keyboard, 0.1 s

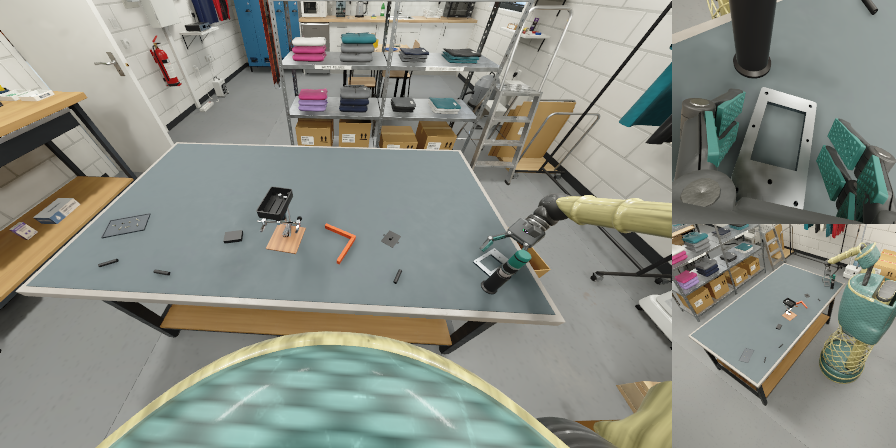R 550 648 432, -61 71 -35, -49 0 87, 83. Base. Head 3 48. Camera 679, 0 74 67, 100 0 0

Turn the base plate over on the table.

-
